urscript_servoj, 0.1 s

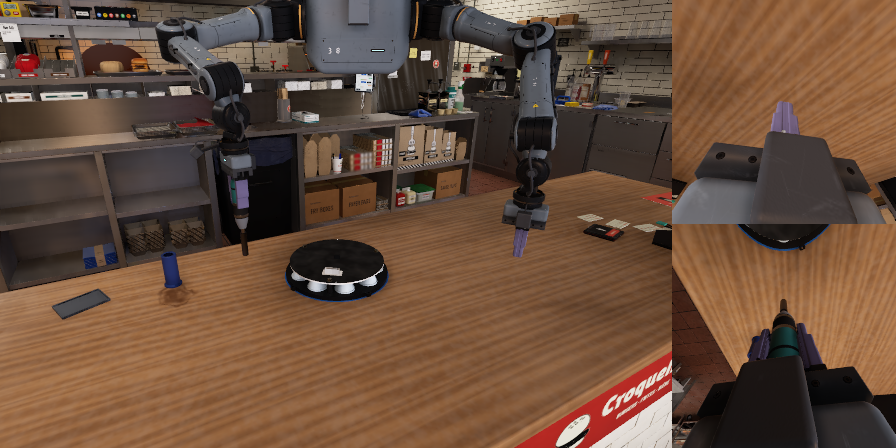R joints 75 49 -96 91 -73 -10 9, 481 -300 262, 0 0 -100, 84 54 0, 36. L joints 76 40 -122 63 -48 7 92, 520 399 148, 0 0 -100, -46 -89 0, 0. Torso joints 620. Base. Camera 1440 -32 597, -92 -2 -38, -3 100 0
servoj([1.3035, 0.8492, -1.6720, 1.5958, -1.2692, -0.1793, 0.1510]) # right
rq_move(158) # right
servoj([1.3198, 0.7002, -2.1298, 1.0955, -0.8365, 0.1285, 1.5973]) # left
rq_move(255) # left
set_torso([0.620])
set_base([0.000, 0.000, 0.0000])

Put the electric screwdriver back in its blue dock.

servoj([1.2995, 0.9533, -1.6576, 1.6002, -1.2628, -0.1698, 0.1386]) # right
rq_move(253) # right
servoj([1.3192, 0.6992, -2.1299, 1.0942, -0.8364, 0.1286, 1.5974]) # left
set_base([0.000, 0.000, -0.0001])
